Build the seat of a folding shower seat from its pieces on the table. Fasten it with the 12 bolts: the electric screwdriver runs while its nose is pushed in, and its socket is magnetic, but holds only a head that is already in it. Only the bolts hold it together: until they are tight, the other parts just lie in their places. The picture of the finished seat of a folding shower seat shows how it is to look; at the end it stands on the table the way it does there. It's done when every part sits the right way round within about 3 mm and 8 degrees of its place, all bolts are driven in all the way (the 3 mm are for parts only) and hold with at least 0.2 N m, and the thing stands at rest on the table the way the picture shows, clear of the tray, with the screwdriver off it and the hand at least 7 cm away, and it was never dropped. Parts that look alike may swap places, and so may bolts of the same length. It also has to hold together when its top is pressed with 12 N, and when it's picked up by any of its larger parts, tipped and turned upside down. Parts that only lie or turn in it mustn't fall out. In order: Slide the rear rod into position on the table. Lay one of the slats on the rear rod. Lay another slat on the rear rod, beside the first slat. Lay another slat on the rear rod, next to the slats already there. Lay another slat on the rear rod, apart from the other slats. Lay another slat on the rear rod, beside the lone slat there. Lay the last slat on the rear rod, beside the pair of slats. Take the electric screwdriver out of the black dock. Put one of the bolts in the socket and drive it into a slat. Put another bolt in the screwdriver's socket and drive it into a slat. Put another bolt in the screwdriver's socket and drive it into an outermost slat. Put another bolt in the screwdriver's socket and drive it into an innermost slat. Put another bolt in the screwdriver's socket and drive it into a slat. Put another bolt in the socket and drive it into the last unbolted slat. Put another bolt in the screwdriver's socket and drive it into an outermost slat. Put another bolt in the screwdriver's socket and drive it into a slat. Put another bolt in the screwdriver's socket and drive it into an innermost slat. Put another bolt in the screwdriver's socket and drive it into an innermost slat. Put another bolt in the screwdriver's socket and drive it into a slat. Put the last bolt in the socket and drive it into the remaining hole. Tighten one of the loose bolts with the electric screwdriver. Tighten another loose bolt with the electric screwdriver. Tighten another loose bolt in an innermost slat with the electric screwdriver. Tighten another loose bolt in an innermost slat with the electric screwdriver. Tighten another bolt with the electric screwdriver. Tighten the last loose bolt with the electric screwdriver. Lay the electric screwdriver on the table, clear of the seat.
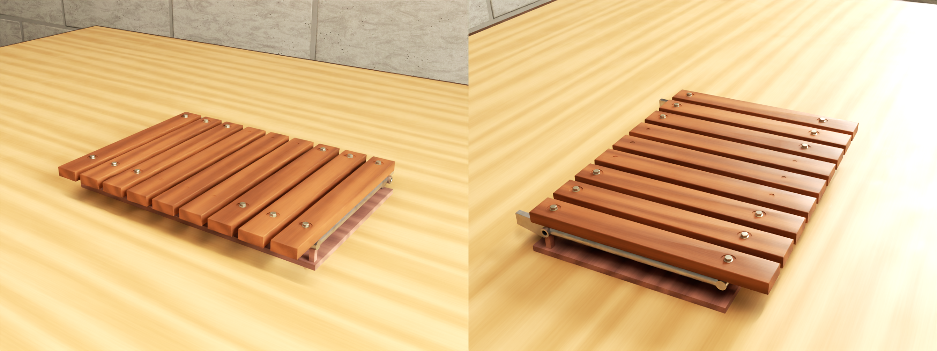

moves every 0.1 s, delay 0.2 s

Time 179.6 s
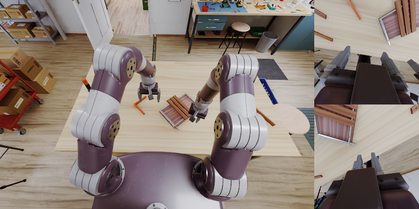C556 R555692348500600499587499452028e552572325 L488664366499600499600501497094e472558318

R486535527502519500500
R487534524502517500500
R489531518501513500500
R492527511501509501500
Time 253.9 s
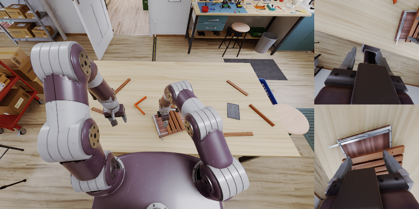C556 R514722362500600500486500599089e524602333 L446671335500600499600500509060e449549307

R546497491499532500500
R548498491499534500495
R548496492500534500500
R547496491500534500495
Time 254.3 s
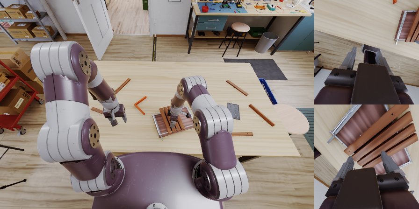C556 R534720359499600500533500594079e537598334 L446671335500600499600500509060e448549307

R546497492500533499500
R545497492499533499495
R545497492499534499500
R545498493500534499495
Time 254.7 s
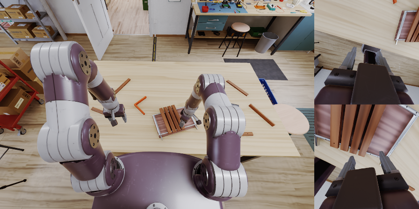C556 R554719356499600500575501566069e553595334 L446670335500600499600500509060e448549307

R545498493500534499500
R545498492500534500495
R546498492500533500500
R546497492500533499495
